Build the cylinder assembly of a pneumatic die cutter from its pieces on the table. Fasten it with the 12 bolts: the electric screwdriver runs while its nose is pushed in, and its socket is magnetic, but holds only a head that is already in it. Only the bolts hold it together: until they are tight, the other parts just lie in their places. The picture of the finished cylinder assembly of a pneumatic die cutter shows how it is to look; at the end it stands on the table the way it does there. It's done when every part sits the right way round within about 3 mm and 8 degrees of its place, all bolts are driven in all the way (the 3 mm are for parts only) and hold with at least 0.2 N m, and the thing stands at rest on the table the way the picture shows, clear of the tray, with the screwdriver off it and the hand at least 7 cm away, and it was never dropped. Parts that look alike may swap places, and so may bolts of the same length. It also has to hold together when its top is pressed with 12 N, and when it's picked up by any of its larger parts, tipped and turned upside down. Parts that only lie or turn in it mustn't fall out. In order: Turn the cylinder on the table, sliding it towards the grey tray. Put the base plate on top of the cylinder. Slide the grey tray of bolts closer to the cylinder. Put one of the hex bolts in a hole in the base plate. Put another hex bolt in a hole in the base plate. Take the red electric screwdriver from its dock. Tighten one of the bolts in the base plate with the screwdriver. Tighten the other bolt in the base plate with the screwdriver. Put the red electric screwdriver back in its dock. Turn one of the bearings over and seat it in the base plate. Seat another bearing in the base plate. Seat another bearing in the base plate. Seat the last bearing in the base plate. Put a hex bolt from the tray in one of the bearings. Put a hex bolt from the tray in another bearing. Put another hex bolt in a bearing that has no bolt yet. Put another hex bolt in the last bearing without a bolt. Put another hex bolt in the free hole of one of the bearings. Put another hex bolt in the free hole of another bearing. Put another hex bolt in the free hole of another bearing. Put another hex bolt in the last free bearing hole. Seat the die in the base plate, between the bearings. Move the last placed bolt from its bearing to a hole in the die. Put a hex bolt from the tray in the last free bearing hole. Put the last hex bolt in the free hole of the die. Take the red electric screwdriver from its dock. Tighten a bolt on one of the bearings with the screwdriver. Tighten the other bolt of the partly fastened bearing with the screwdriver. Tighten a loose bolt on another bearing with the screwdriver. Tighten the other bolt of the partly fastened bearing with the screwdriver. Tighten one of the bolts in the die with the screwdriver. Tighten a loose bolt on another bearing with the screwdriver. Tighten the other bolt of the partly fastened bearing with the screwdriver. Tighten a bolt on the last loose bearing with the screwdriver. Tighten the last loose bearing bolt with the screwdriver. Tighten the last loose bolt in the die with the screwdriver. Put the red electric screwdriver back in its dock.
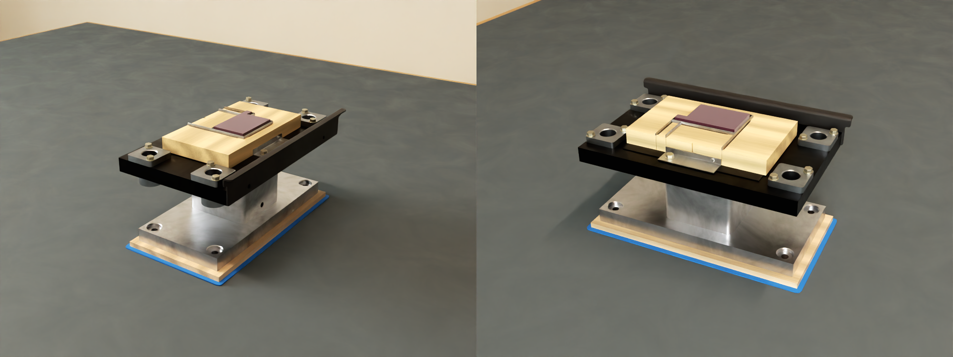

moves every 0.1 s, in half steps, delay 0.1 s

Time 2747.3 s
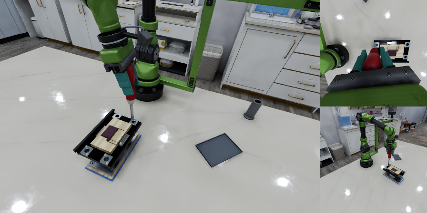C542 R485570344524597496479501402038e492494418

hold
hold
hold
R498508500
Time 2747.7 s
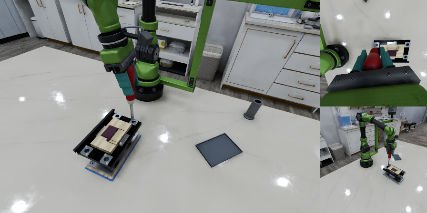C542 R485570344524597496479501402038e492493418

hold
hold
R500508500
hold
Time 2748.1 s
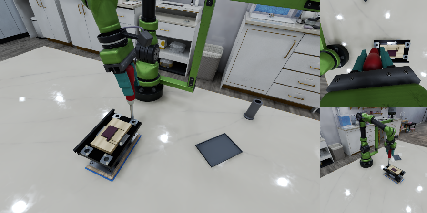C542 R484570344525597496479501402038e492493418

hold
hold
hold
hold
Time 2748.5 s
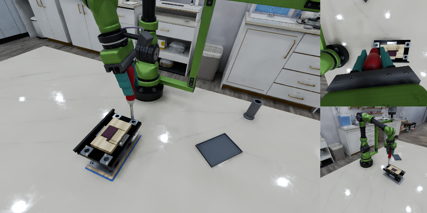C542 R485570344524597496479501402038e492493418

hold
R500510500
hold
hold
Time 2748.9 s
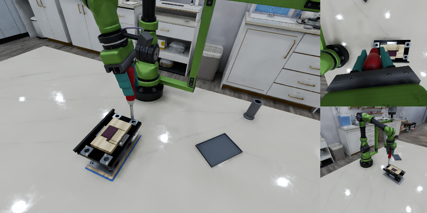C542 R485570344524597495479501402038e492493418

hold
hold
hold
R498508500
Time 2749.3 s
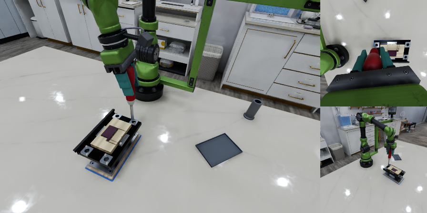C542 R485571344524597495479501402038e492493418

R498510500
hold
hold
R500508500
